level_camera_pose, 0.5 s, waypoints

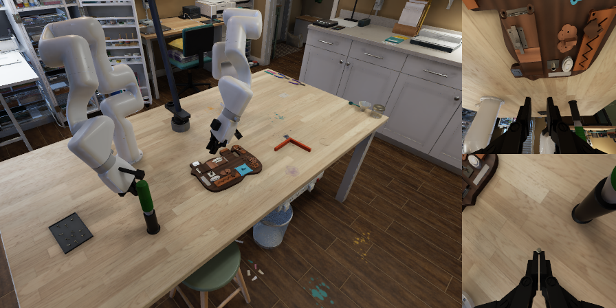R -337 731 675, 43 90 9, -20 19 -96, 2. L -60 688 891, -46 86 -22, 46 2 -89, 24. Camera 826, 2 63 78, 100 -2 0
R416683419543590509480519404002 L485672473454586478546502411024

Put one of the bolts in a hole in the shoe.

R443677432558579520530502405000 L476669449436572471542500409012
